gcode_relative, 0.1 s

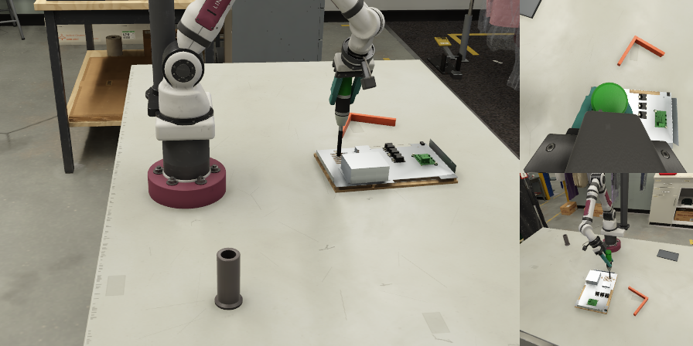R 362 121 918, -4 50 -86, 100 7 0, 33. Camera 1 -1324 1496, 11 88 -47, 99 -11 2

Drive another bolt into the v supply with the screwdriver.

G91 G1 X0.0 Y0.1 Z1.5 A0.0 B0.0 C0.0 S23.7
